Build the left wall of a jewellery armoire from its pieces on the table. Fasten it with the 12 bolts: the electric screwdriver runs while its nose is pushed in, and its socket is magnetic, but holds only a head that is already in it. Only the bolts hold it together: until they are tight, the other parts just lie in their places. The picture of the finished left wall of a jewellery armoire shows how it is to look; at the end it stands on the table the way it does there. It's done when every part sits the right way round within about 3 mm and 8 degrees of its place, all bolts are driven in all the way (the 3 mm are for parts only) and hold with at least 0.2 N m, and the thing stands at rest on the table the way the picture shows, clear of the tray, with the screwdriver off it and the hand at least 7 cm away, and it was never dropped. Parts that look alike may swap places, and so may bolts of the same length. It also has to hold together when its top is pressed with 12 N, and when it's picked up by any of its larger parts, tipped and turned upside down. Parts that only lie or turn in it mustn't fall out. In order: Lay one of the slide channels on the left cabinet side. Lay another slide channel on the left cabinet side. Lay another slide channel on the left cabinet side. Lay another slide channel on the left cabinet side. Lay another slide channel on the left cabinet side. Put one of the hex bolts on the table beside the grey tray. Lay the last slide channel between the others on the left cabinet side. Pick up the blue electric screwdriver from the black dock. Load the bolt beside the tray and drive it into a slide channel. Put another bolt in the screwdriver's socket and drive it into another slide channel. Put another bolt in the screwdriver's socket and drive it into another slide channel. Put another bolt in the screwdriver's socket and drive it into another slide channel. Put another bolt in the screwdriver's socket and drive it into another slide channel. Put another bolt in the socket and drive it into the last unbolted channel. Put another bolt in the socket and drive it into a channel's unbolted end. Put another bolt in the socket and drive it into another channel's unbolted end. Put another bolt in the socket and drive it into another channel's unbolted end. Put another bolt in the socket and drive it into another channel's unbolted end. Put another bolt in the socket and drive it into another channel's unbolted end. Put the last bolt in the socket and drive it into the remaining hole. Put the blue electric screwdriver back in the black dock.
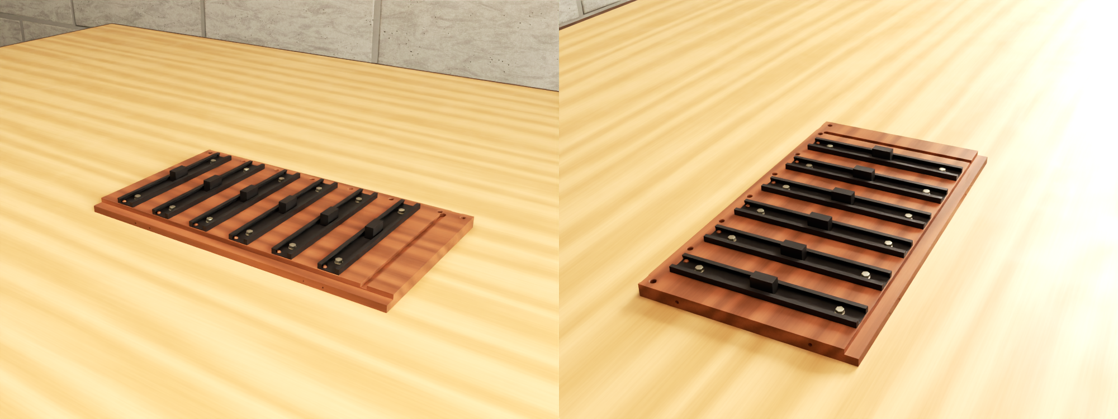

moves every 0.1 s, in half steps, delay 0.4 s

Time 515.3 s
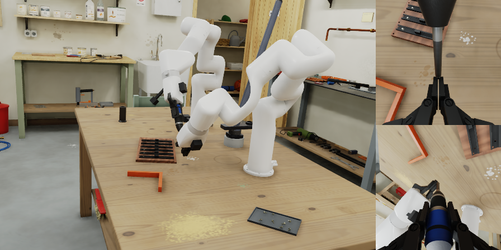C516 R497590598522581446540542581031e526506719 L507619574478579557593500536002e605511561

hold
hold
hold
L500498500
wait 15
R500500500499496504500
R499500497496486511500
R500502496492468521500
R498500495488448532500
R498500495482434542500e503504492
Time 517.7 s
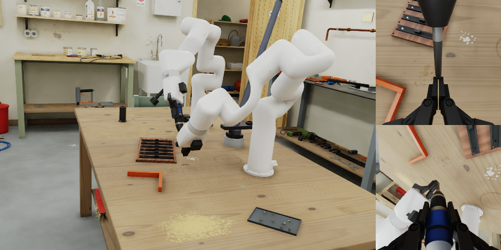C516 R497590598522581446540543581031e526506719 L507619574478580556593500536002e605511561

R500498496480424550500
R500498496479420552500
R500496496479418552500
R499498497480424548500
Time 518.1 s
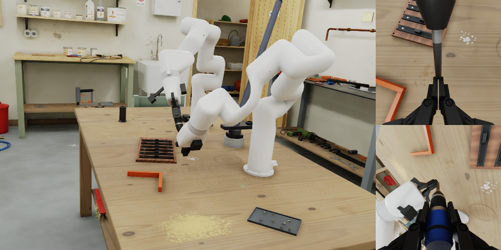C516 R497590597523582447506553585031e526507719 L507619574478580556593500536002e605511561

R503498497483430547500
R501498498488450534500
R500500500497486509500
R497500501503512492500
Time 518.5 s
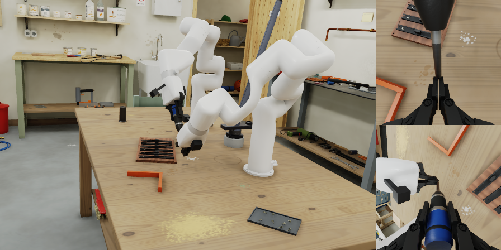C516 R497589596523583449441554560031e526507718 L507619574478580556593500536002e605511561

hold
hold
hold
R498500499
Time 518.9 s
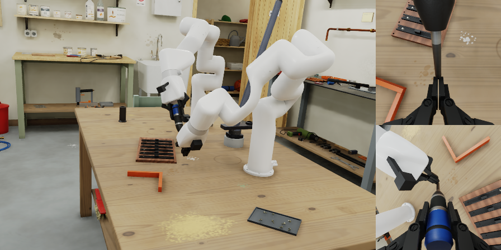C516 R497589596522583449419544537031e525507718 L507619574478579557593500536002e605511561

hold
hold
hold
hold
hold
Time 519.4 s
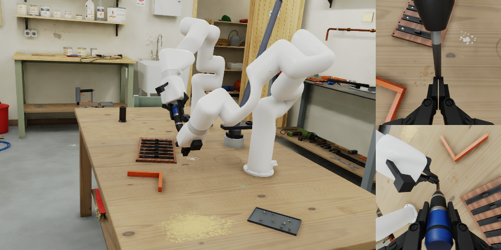C516 R497589596522583449422546542031e525507718 L507619574478579557593500536002e605511561

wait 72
L500500500500500500514
L500500500500500500510
hold
hold
hold
R498488506 L503500491
R494476515 L511500476500500500497
